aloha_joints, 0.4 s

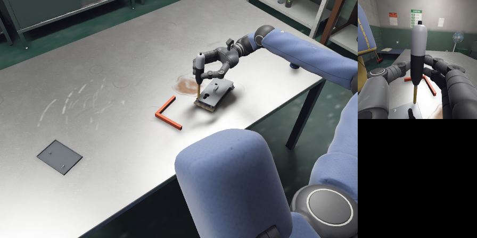R joints 82 64 -88 81 -40 81 135, 778 -362 186, -18 98 -6, 98 18 0, 26, tips 0 -26 176, 15 23 178, -15 23 178. Torso joints 514. Base. Camera -23 142 997, 58 -30 -76, -46 -89 0
[1.427, 1.125, -1.533, 1.421, -0.689, 1.413, 2.350, 0.17, 0.000, -0.026, 0.176, 0.015, 0.023, 0.178, -0.015, 0.023, 0.178, 0.514, 0.000, 0.000, 0.000]

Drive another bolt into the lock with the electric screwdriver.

[1.431, 1.128, -1.519, 1.425, -0.697, 1.414, 2.359, 0.07, 0.000, 0.002, 0.164, 0.015, -0.001, 0.168, -0.015, -0.001, 0.168, 0.515, 0.000, 0.000, 0.000]
